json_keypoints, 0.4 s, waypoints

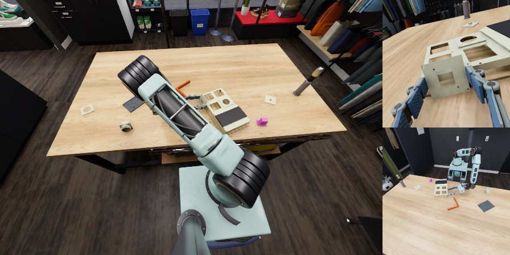R 535 19 800, 33 -90 -29, -94 -35 0, 73. Base. Camera -14 129 1427, 50 -5 -87, -9 -100 0
{"arm": {"points": [495.3, 126.8, 834.7, 578.7, 35.2, 799.8, 491.5, 2.9, 800.2]}, "base": [0.0, 0.0, 0.000]}

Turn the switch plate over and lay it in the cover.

{"arm": {"points": [495.0, 130.2, 841.7, 576.1, 37.4, 806.7, 491.6, 6.9, 807.2]}, "base": [0.0, -0.1, 0.000]}
